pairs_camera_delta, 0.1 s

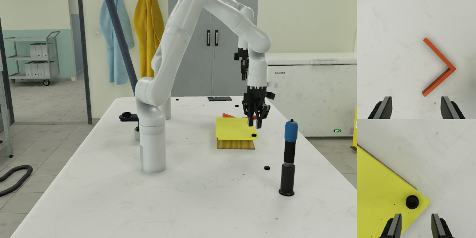R 305 11 1478, -1 97 24, 55 21 -81, 37. L 344 -224 1924, 2 96 28, -26 27 -93, 58. Camera 1303, -1 -96 -28

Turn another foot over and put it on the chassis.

R: position x=+1 y=+2 z=-13 rotation rx=-4.3 ry=+10.3 rz=+4.2 | L: position x=+0 y=+0 z=+0
